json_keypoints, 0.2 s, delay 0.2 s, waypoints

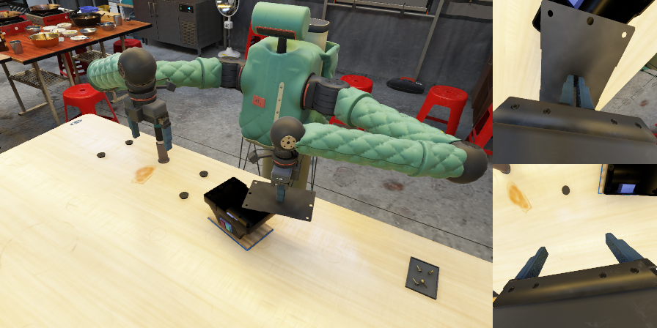R 758 -62 311, 0 0 -100, 0 100 0, 110. L 632 289 168, 0 1 -100, -97 -25 -1, 7. Camera 1282 542 797, -70 -40 -60, -50 86 2
{"right": {"points": [757.9, -62.2, 431.3, 757.6, -127.5, 311.4, 757.5, 2.5, 311.1]}, "left": {"points": [631.3, 288.5, 288.1, 618.6, 285.9, 168.0, 645.1, 292.6, 168.2]}}

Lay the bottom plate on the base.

{"right": {"points": [757.4, -63.2, 432.8, 757.3, -128.4, 312.9, 757.2, 1.6, 312.7]}, "left": {"points": [601.9, 206.0, 290.4, 591.8, 206.1, 170.5, 611.8, 205.3, 170.4]}}
